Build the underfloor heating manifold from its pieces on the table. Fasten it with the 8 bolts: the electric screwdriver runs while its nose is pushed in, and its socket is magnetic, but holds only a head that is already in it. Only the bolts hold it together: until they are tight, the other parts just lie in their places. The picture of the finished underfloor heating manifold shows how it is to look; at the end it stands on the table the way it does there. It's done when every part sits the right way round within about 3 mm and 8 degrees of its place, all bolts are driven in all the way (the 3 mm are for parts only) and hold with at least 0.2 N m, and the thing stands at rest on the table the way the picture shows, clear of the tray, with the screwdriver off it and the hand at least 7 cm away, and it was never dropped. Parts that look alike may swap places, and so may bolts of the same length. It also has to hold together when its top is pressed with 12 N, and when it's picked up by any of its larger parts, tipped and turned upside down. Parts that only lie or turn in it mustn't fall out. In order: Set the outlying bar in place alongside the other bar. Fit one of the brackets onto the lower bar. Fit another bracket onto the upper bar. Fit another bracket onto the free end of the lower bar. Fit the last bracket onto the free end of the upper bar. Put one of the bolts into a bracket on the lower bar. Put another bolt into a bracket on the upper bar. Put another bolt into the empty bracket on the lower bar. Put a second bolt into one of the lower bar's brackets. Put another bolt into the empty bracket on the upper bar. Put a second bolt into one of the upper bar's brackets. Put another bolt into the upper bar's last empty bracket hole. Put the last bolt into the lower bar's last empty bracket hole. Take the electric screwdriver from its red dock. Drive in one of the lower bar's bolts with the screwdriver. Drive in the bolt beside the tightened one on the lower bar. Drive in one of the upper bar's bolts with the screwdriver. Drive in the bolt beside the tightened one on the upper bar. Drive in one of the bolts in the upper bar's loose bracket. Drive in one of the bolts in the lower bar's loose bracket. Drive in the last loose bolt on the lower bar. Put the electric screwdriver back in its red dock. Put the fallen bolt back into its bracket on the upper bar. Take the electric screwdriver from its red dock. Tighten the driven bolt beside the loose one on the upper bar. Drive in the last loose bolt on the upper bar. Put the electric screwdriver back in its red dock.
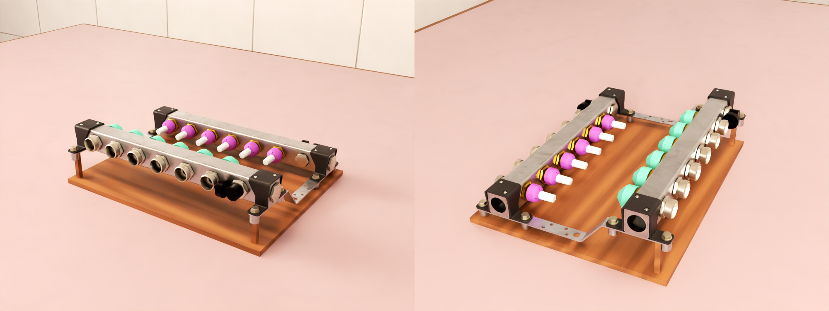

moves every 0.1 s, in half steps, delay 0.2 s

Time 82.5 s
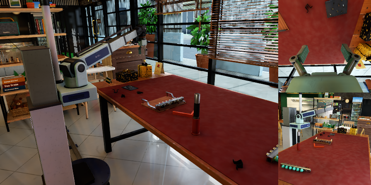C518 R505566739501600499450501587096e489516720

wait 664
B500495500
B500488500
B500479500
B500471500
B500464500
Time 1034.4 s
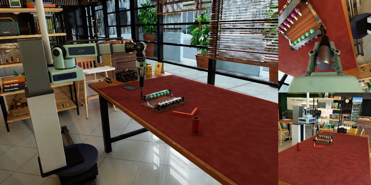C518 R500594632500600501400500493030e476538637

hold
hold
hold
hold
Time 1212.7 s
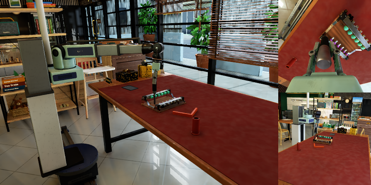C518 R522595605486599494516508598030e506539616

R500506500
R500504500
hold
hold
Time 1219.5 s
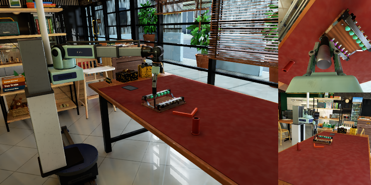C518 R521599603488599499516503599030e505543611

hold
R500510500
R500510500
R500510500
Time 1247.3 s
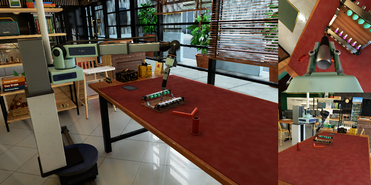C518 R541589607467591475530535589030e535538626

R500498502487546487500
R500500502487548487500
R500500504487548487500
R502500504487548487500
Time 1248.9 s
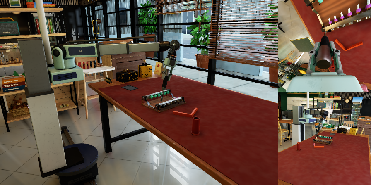C518 R542590608471594483592532520030e534537623

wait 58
R496504496
R491512489502502498500
R487520483502504496500
R485524481504504494500
R485526481504504494500
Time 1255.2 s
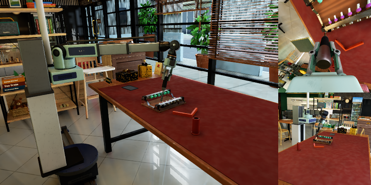C518 R541591607471594483593532520030e533538622

R487528481504504494500
R489526483504504496500
R491524487
R494520494
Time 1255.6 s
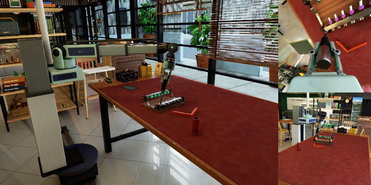C518 R539595605473595486594529518030e530541619

R496516496
R496512498
R498508498
hold
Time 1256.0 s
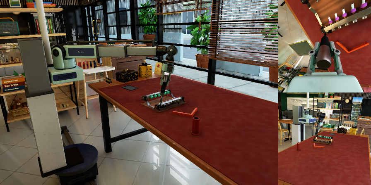C518 R538599603474596488594528518030e529544616

hold
hold
hold
hold
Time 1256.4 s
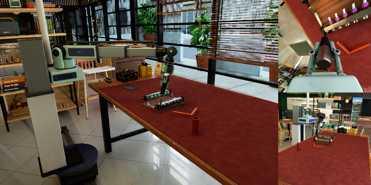C518 R538600603474596488594528518030e529545616

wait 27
R500502500
R500504500
R498506500
R498504498
R498504498
hold
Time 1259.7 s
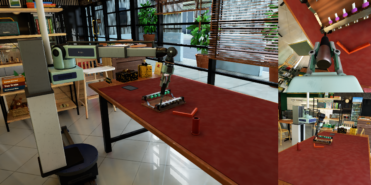C518 R538601603474596487594528518030e529545616

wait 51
R500498500
R500496500
R500494500
R498492496502500498500
R494492494506500496500
R489492489509500493500
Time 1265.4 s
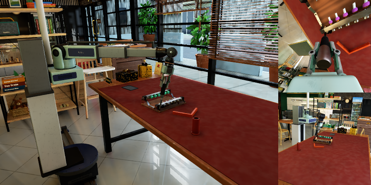C518 R538601602474596488594528518030e528546616

R485492485511500491500
R483492483511500489500
R481492483511498487500
R483494485511498489500
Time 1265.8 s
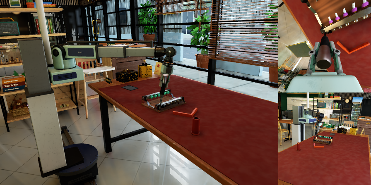C518 R536600601477597491595524519030e525544613

R485494487509498491500
R487494485511500493500
R489494483513500493500
R489496481513500493500
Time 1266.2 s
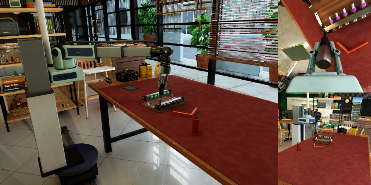C518 R534599598484599497596516521030e519543608

R489496483511500493500
R487496483511498491500
R483496481513498489500
R481496481513498489500
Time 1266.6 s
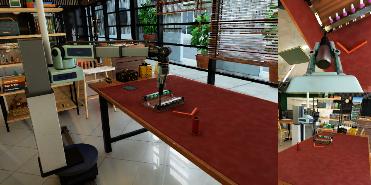C518 R532599596488599504597511522030e516542602

R483496485511500491500
hold
R494498496502500496500
hold
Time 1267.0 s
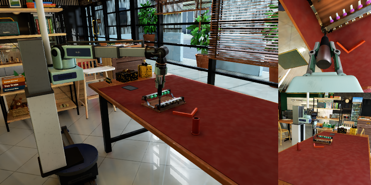C518 R529599593493599510597504523030e510542597

hold
hold
hold
hold
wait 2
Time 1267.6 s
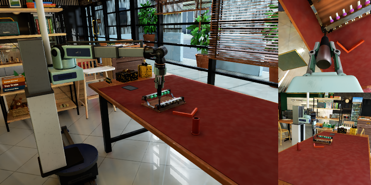C518 R529599592495599511597502523030e509542596

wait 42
R500500500
R500502500
hold
R500502500
hold
hold
R500502500
hold
hold
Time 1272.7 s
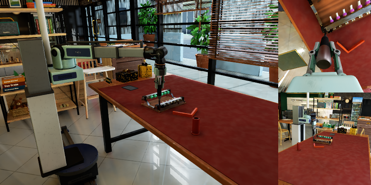C518 R529599592495599511597502523030e509543596

R500498500
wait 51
R500502500
R500504500
R500506500
R500508500
R500510500
hold
R500508500
R500508500
R500508500
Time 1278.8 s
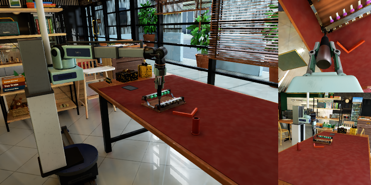C518 R529600592495599511597502523030e509543596

hold
hold
hold
hold
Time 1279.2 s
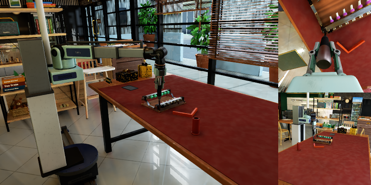C518 R529600592495599511597502523030e509543596

hold
hold
hold
hold
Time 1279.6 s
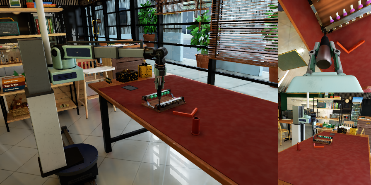C518 R529600592495599511597503523030e509543596

R500506500
hold
hold
hold
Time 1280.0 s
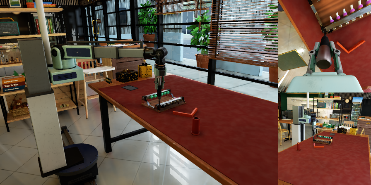C518 R529600592495599511597502523030e509543596

hold
hold
hold
hold
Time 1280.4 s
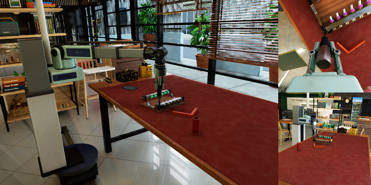C518 R529600592495599511597503523030e509543596

hold
hold
hold
hold
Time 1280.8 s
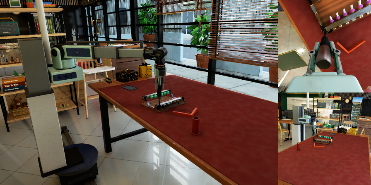C518 R529600592495599511597502523030e509543596

R500506500
R500508500
R500510500
R500512500
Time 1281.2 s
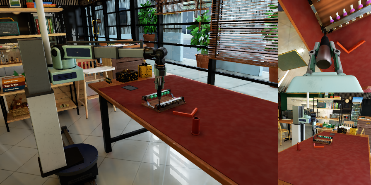C518 R529600592495599511597502523030e509543596

hold
R500512500
hold
hold
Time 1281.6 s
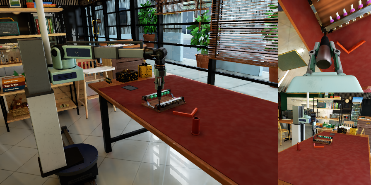C518 R529601592495599511597502523030e509544596

hold
hold
hold
R500510500
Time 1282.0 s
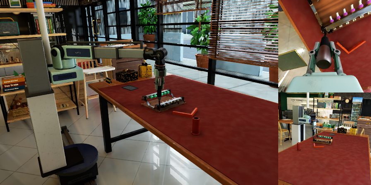C518 R528601592495599511597502523030e509544596

hold
hold
R500510500
hold
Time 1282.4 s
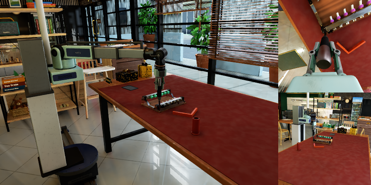C518 R529601592495599511597502524030e509544596

hold
hold
hold
hold
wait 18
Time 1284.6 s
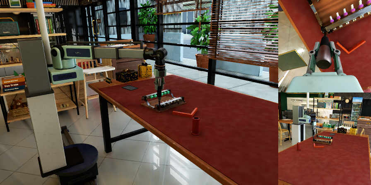C518 R529601592495599511597502523030e509544596

hold
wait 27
R500498500
R500484500
R500462500
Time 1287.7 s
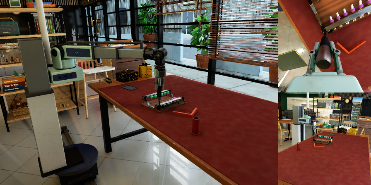C518 R529601592495599511597502523030e509544596

R498444500
R496434504500488498500
R492438505500474496500
R491454507502462496500
